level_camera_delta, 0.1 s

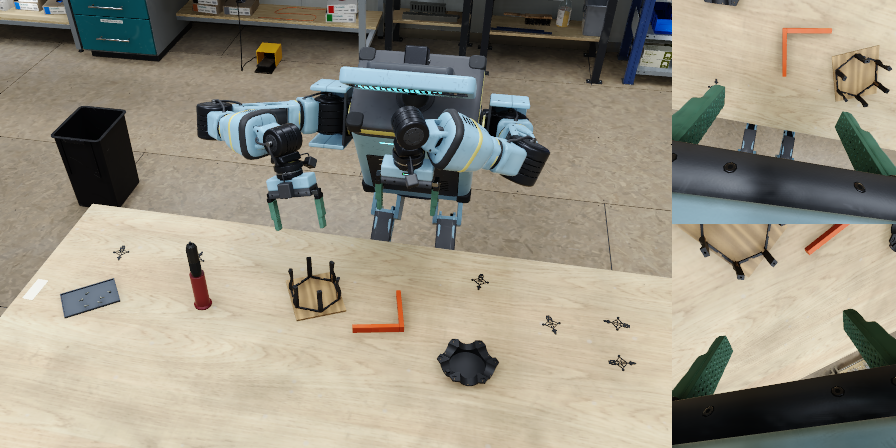R -117 1060 1292, 16 91 -39, 92 -28 -29, 110. L 132 967 1234, 0 100 1, -97 0 23, 110. Base. Camera 2098, -2 64 77, 100 3 0

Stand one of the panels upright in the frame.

R500503514516495508500 L500498501500500500500
